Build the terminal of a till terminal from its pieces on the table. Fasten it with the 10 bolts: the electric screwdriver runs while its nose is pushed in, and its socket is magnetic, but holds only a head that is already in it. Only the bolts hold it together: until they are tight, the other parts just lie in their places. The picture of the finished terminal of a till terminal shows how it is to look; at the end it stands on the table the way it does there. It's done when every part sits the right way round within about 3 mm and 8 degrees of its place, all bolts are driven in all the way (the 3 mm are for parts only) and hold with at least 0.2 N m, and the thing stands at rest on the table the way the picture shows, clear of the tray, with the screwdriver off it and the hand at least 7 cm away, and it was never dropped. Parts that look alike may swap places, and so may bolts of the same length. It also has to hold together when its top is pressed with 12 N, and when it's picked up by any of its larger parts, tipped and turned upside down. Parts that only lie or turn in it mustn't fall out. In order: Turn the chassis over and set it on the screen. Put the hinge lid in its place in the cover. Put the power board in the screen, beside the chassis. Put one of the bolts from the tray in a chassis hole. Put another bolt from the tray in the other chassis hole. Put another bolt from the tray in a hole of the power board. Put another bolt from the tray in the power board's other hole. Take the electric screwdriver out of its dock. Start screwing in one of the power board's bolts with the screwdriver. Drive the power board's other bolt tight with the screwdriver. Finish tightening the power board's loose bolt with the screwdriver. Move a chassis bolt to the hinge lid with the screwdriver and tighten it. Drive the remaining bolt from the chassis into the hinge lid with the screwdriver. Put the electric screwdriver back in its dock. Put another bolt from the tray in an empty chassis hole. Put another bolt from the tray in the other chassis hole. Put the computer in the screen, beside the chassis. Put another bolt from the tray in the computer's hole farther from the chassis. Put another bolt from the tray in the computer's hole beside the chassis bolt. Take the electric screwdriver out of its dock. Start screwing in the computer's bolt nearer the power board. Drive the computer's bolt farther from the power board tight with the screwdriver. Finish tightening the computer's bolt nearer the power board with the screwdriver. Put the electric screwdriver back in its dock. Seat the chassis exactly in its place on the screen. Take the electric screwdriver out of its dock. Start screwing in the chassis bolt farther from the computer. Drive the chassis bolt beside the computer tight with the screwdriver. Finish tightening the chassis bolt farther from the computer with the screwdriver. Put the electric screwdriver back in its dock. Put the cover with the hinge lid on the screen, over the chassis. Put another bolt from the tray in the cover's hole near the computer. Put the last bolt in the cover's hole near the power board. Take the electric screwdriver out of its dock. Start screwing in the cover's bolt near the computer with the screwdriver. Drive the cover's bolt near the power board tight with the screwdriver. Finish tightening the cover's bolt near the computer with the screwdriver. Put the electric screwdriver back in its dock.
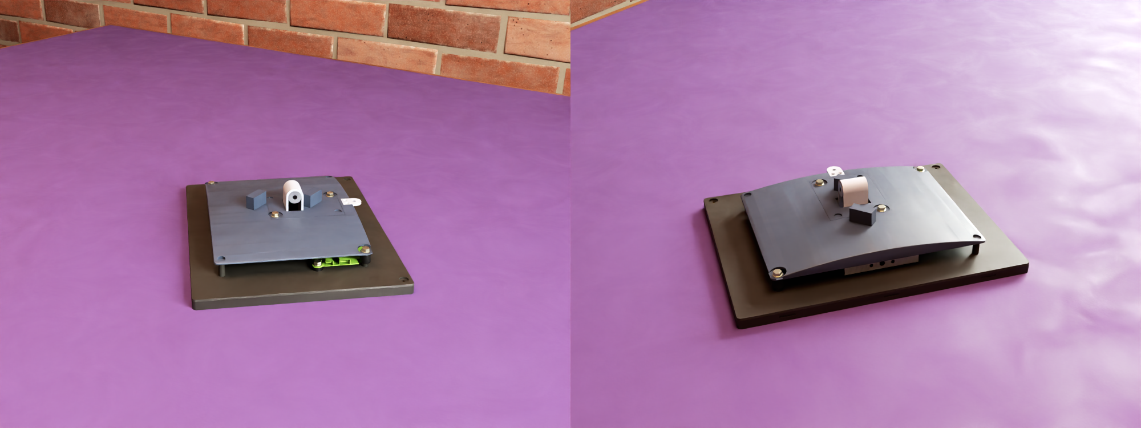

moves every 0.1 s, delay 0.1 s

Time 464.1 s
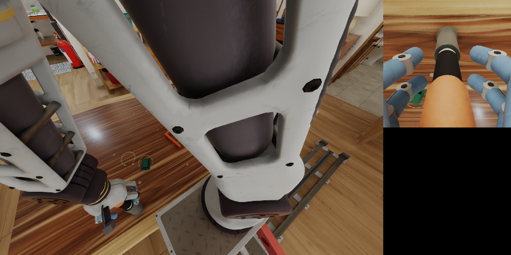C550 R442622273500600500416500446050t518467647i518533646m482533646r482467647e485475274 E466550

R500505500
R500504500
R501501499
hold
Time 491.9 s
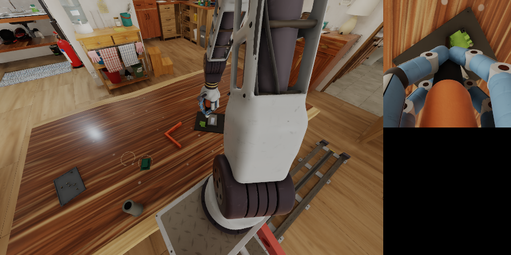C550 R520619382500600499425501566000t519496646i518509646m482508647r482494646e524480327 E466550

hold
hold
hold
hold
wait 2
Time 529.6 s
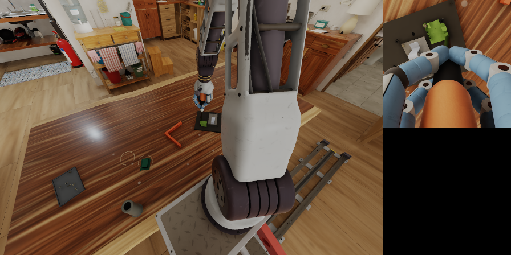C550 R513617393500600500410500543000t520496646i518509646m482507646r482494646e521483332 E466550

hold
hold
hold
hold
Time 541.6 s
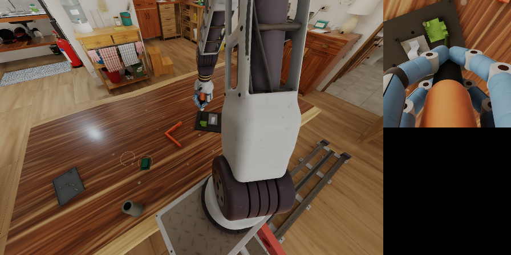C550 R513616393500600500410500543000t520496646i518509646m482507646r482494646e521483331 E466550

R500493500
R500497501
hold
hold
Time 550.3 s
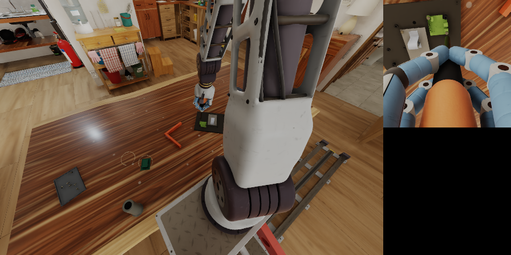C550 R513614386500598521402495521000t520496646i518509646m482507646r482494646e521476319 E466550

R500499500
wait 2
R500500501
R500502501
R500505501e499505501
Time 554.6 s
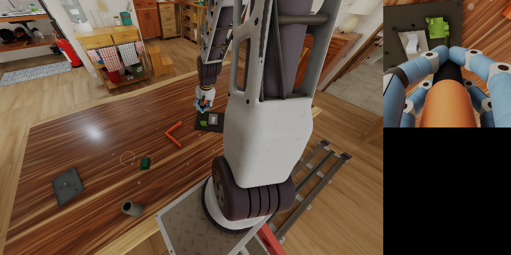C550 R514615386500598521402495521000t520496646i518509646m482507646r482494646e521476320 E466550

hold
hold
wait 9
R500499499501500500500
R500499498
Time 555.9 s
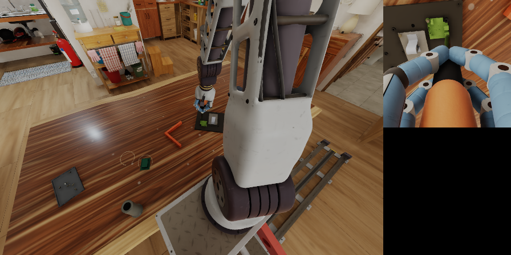C550 R514616386500598521402495521000t520496646i518509646m482507646r482494646e521476320 E466550

R500498497502499500500
hold
hold
hold
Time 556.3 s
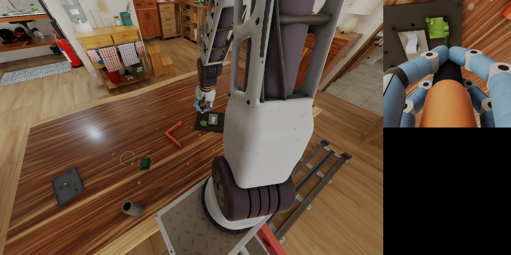C550 R514615385499597523402495520000t520496646i518509646m482507646r482494646e521476319 E466550

hold
hold
hold
hold
R500500500
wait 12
R500498499
hold
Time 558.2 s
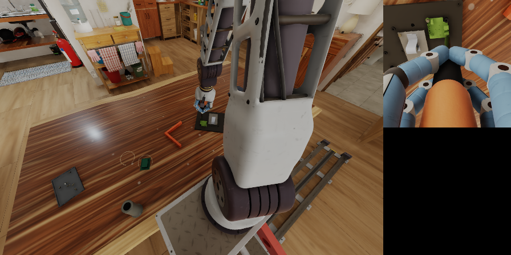C550 R514616385499597523402495520000t520496646i518509646m482507646r482494646e521476319 E466550

hold
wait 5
R500500500
hold
hold
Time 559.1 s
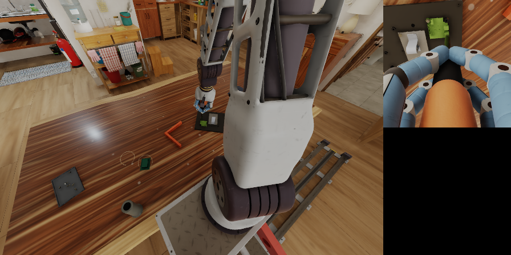C550 R514616385499597523402495520000t520496646i518509646m482507646r482494646e521476319 E466550

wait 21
R500501500
R500503500
R500503500
hold
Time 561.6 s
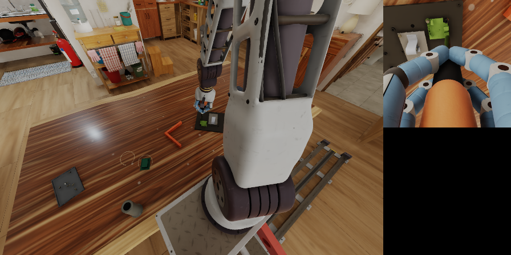C550 R514617385499597523402495520000t520496646i518509646m482507646r482494646e521476320 E466550

hold
hold
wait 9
R500499500499500500500
R500499502498500500500
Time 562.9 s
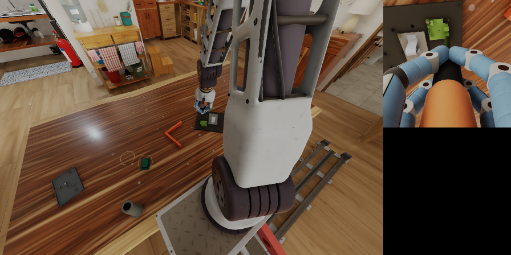C550 R514617385499597523402495520000t520496646i518509646m482507646r482494646e521476320 E466550

R500499504497500500500
R500498507495500500500
R500498509494500500500
R500498509493500500500
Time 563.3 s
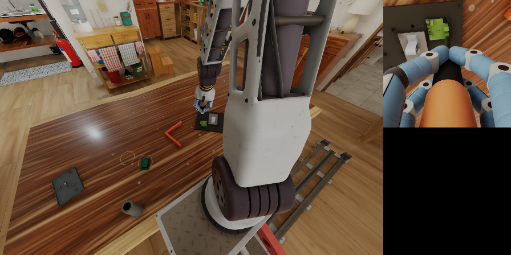C550 R514617387500598517402496520000t520496646i518509646m482507646r482494646e521478323 E466550

R499498509493500499500
R499499510493500499500
R499499510493500500500
R500499509493500500500
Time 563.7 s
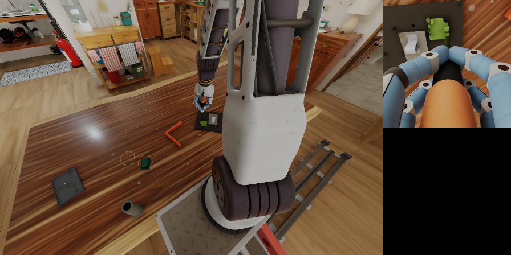C550 R514616390500600507402499520000t520496646i518509646m482507646r482494646e521480328 E466550

R500498507495500500500
R500499504497500500500
R500499502498500500500
hold
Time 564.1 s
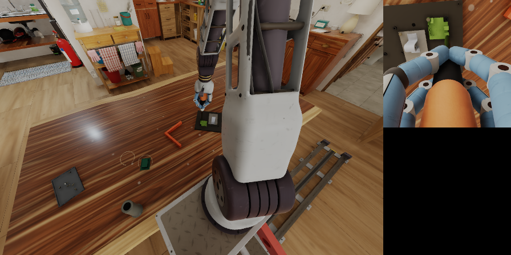C550 R514616393500600500402500520000t520496646i518509646m482507646r482494646e521482331 E466550

hold
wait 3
R500499499
hold
hold
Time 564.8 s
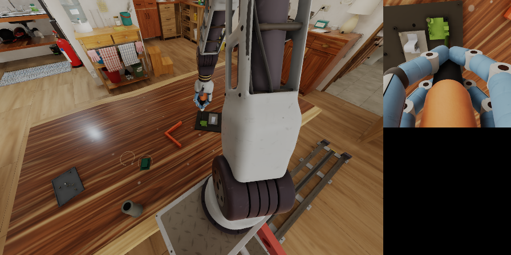C550 R514616393500600500402500520000t520496646i518509646m482507646r482494646e521482331 E466550

hold
hold
hold
hold
hold
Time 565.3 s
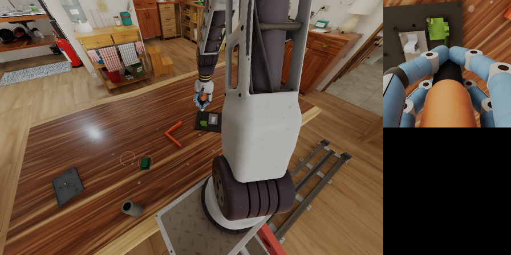C550 R514616393500600500402500520000t520496646i518509646m482507646r482494646e521482331 E466550

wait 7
R500499501
R500499502
hold
hold
hold
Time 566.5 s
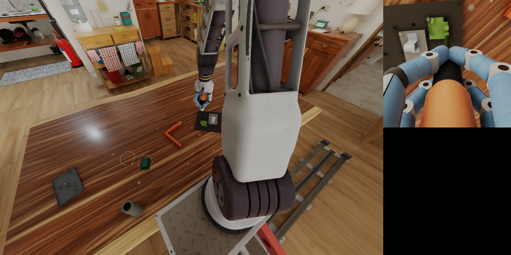C550 R514616393500600500402500520000t520496646i518509646m482507646r482494646e521482331 E466550

hold
hold
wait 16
R499499500
R499499501
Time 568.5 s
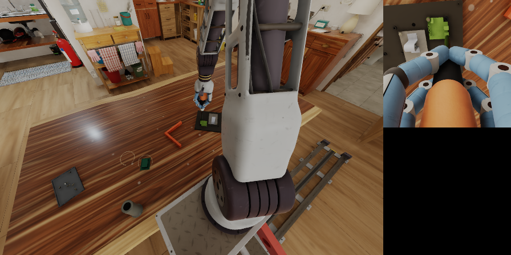C550 R514616393500600500402500520000t520496646i518509646m482507646r482494646e521482331 E466550

R499499501
hold
hold
hold
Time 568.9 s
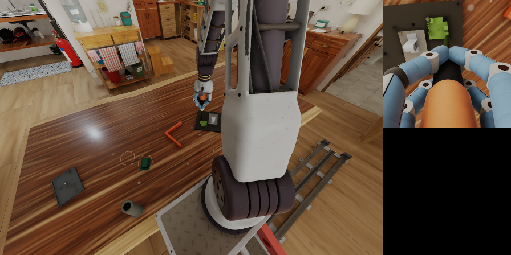C550 R513616393501600500402501520000t520496646i518509646m482506646r482494646e521483332 E466550

hold
hold
hold
hold
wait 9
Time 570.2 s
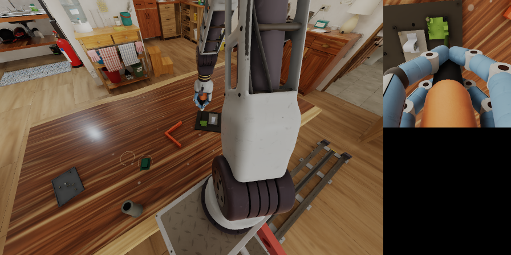C550 R513616393501600500402501520000t520496646i518509646m482506646r482494646e521483332 E466550

hold
hold
hold
hold
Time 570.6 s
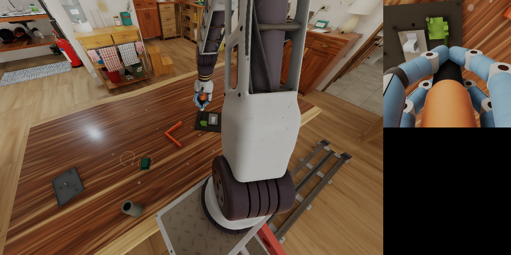C550 R513616393501600500402501520000t520496646i518509646m482506646r482494646e521483332 E466550

hold
hold
hold
hold
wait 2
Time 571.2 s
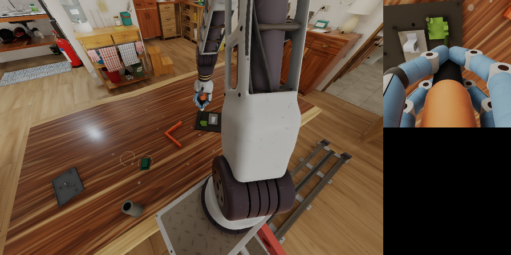C550 R513616393501600500402501520000t520496646i518509646m482506646r482494646e521483332 E466550

hold
hold
hold
hold
hold
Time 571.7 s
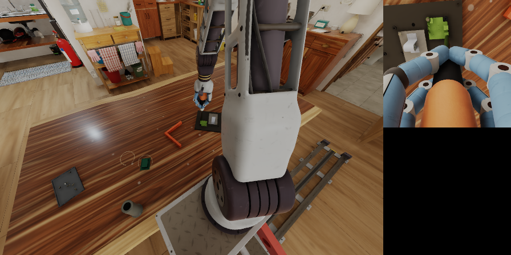C550 R513616393501600500402501520000t520496646i518509646m482506646r482494646e521483332 E466550

R500499501
hold
R500499501
hold
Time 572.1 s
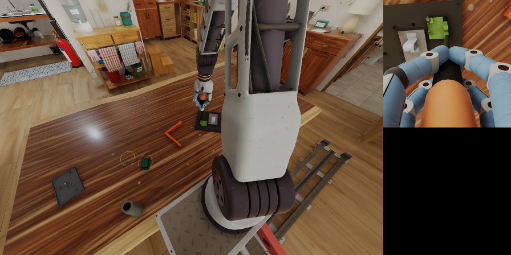C550 R513616393501600500402501520000t520496646i518509646m482506646r482494646e521483332 E466550

hold
hold
hold
hold
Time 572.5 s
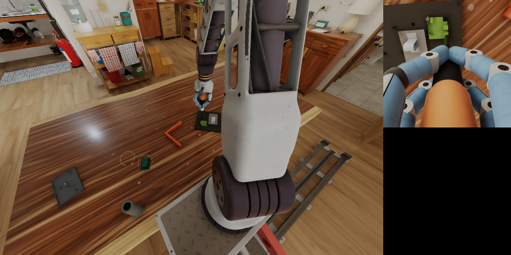C550 R513616394501600499402501520000t520496646i518509646m482506646r482494646e521483332 E466550

hold
hold
hold
hold
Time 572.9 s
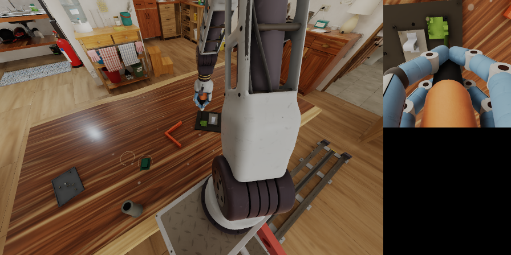C550 R513616394501600499402501520000t520496646i518509646m482506646r482494646e521483332 E466550

hold
hold
hold
hold
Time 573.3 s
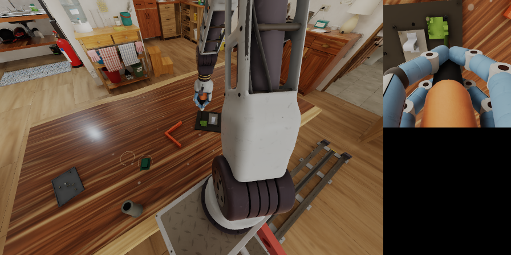C550 R513616394501600499402501520000t520496646i518509646m482506646r482494646e521483332 E466550

hold
hold
hold
hold
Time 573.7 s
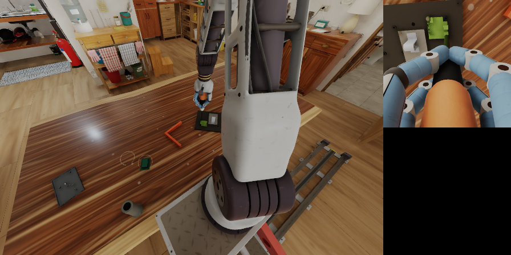C550 R513616394501600500402501520000t520496646i518509646m482506646r482494646e521483332 E466550

hold
hold
hold
hold
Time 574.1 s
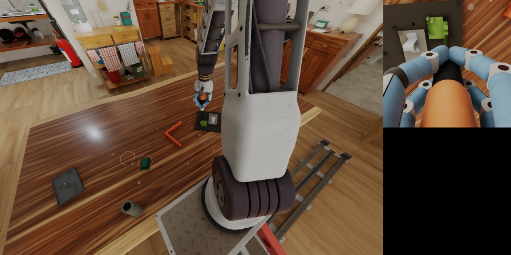C550 R513616394501600500402501520000t520496646i518509646m482506646r482494646e521483332 E466550

hold
hold
hold
hold
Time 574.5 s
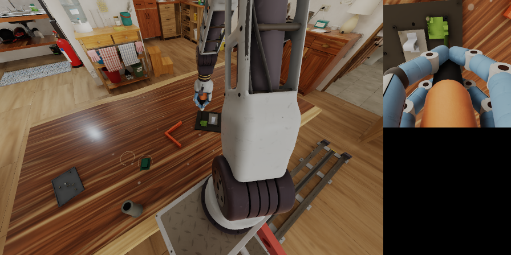C550 R513616394501600500402501520000t520496646i518509646m482506646r482494646e521483332 E466550

hold
hold
hold
hold
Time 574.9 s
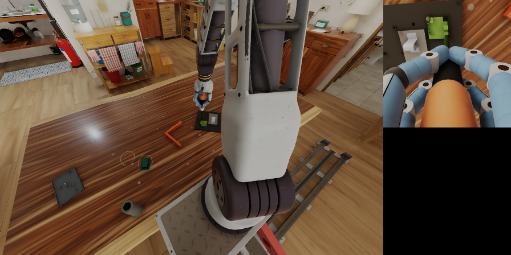C550 R513616394501600500402501520000t520496646i518509646m482506646r482494646e521483332 E466550

hold
hold
hold
hold
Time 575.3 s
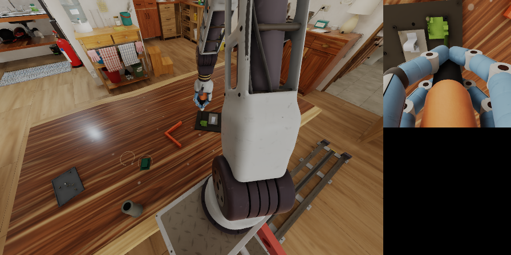C550 R513616394501600500402501520000t520496646i518509646m482506646r482494646e521483332 E466550

hold
hold
hold
hold
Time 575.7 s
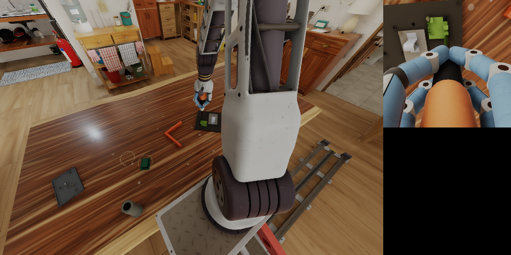C550 R513616394501600500402501520000t520496646i518509646m482506646r482494646e521483332 E466550

hold
R500501500
R499504501
R500505500
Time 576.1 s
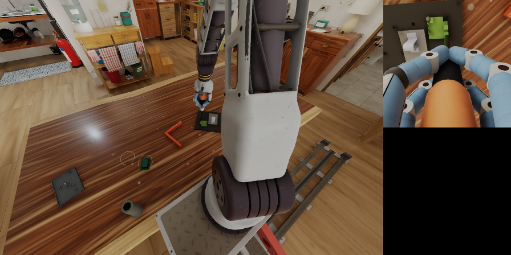C550 R513616394501600500402501520000t520496646i518509646m482506646r482494646e521483332 E466550

R500504500
hold
hold
hold
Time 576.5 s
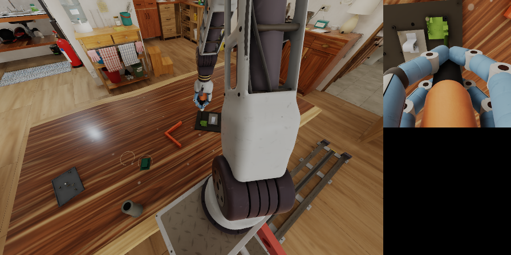C550 R513617394501600499402501520000t520497646i518509646m482506646r482493646e521483332 E466550

hold
hold
hold
hold
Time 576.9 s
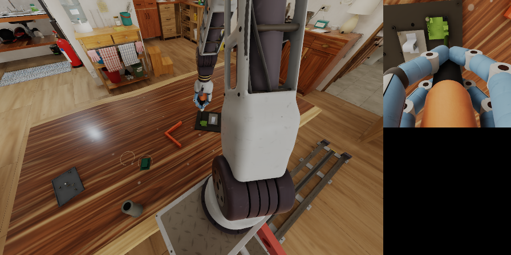C550 R513617394501600499402501520000t520497646i518509646m482506646r482493646e521483333 E466550

hold
hold
hold
hold
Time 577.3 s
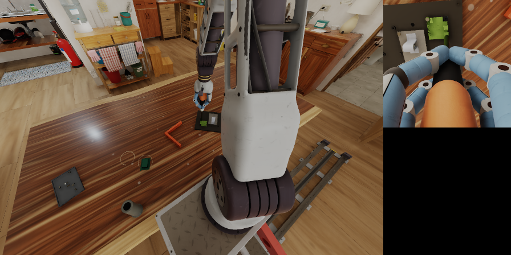C550 R513617394501600499402501520000t520497646i518509646m482506646r482493646e521483333 E466550

hold
hold
hold
hold
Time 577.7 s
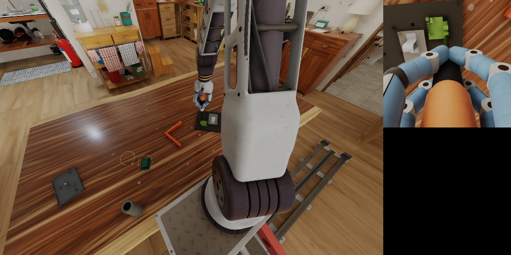C550 R513617394501600499402501520000t520497646i518509646m482506646r482494646e521483333 E466550

hold
hold
hold
hold
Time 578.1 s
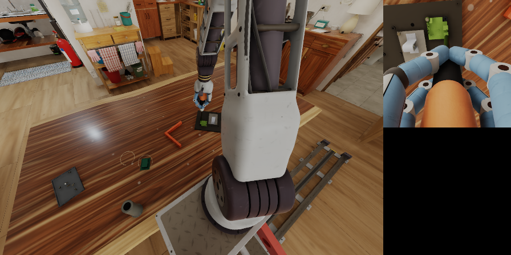C550 R513617394500600499402500520000t520497646i518509646m482506646r482494646e521483333 E466550

R500503500
hold
hold
hold
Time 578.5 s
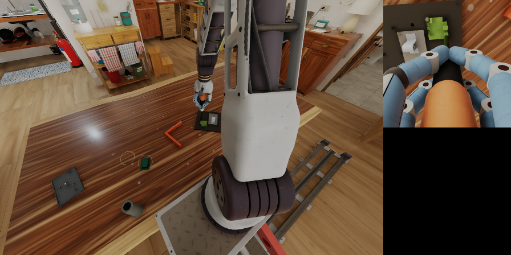C550 R513617394500600499402500520000t520497646i518509646m482506646r482494646e521483333 E466550

hold
hold
hold
hold
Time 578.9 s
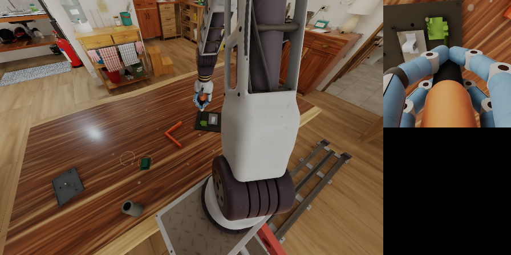C550 R513617394500600499402500520000t520497646i518509646m482506646r482494646e521483333 E466550

hold
R500503500
hold
hold
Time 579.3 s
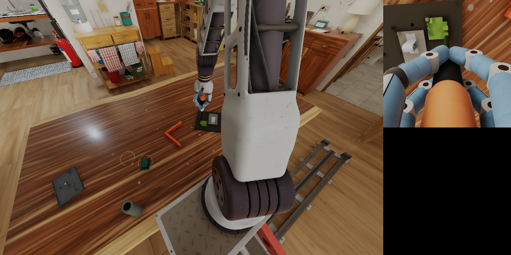C550 R513617394500600499402500520000t520497646i518509646m482506646r482494646e521483333 E466550

R500503500
hold
hold
hold
